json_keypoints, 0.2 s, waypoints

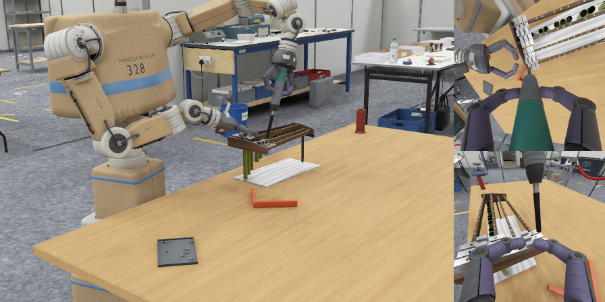R 402 151 181, 64 65 -42, 72 -70 0, 10, tips 0 -14 130, 0 13 130. L 455 207 298, -12 -33 -94, 56 76 -34, 24, tips 0 22 130, 0 -19 130. Base. Camera 1088 -1554 640, -40 87 -27, 91 41 -3
{"right": {"points": [325.7, 72.8, 230.6, 391.2, 161.4, 180.7, 412.7, 140.4, 180.7], "thumb": [0.0, -13.6, 130.1], "index": [0.0, 13.0, 130.2]}, "left": {"points": [469.8, 247.2, 410.6, 467.2, 224.1, 290.9, 442.8, 190.9, 305.8], "thumb": [0.0, 21.6, 129.9], "index": [0.0, -18.9, 130.0]}, "base": [0.0, 0.0, 0.000]}

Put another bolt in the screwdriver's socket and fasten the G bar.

{"right": {"points": [329.3, 55.4, 235.7, 392.1, 144.9, 184.1, 414.9, 125.5, 186.9], "index": [0.0, 13.1, 130.1]}, "left": {"points": [456.8, 251.4, 419.1, 450.3, 223.0, 301.8, 434.2, 201.1, 311.5], "thumb": [0.0, 8.4, 123.3], "index": [0.0, 1.7, 117.9]}, "base": [0.0, -0.1, 0.000]}
